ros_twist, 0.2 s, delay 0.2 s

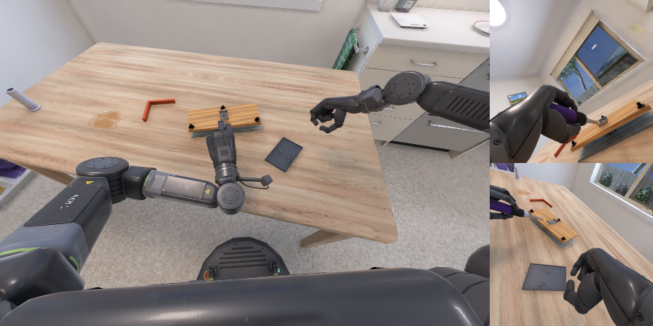R 482 -271 154, -13 28 -95, 87 49 2, 2, tips 17 35 106, 18 59 107, 6 43 74, -10 40 66, -22 39 60. L 473 34 152, 85 13 -50, -50 -5 -86, 22, tips 15 -27 124, 24 -64 125, 6 -64 125, -10 -42 56, -22 -42 51. Base. Head -3 53. Camera 108 -6 555, 53 -3 -85, -6 -100 0

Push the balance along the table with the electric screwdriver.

right_twist: {linear: {x: 0.000, y: 0.000, z: 0.000}, angular: {x: 0.00, y: 0.00, z: 0.00}}
right_gripper: {position: 0.001}
right_thumb: {thumb_x: 0.000, thumb_y: 0.000, thumb_z: 0.000}
right_index: {index_x: 0.000, index_y: 0.000, index_z: 0.000}
right_middle: {middle_x: 0.000, middle_y: 0.000, middle_z: 0.000}
right_ring: {ring_x: 0.000, ring_y: 0.000, ring_z: 0.000}
right_little: {little_x: 0.000, little_y: 0.000, little_z: 0.000}
left_twist: {linear: {x: 0.000, y: 0.000, z: 0.000}, angular: {x: 0.00, y: 0.00, z: 0.00}}
left_gripper: {position: 0.008}
left_thumb: {thumb_x: 0.000, thumb_y: 0.000, thumb_z: 0.000}
left_index: {index_x: 0.000, index_y: 0.000, index_z: 0.000}
left_middle: {middle_x: 0.000, middle_y: 0.000, middle_z: 0.000}
left_ring: {ring_x: 0.000, ring_y: 0.000, ring_z: 0.000}
left_little: {little_x: 0.000, little_y: 0.000, little_z: 0.000}
cmd_vel: {linear: {x: 0.000, y: 0.000}, angular: {z: 0.00}}
head: {pan: 0.00, tilt: 0.00}
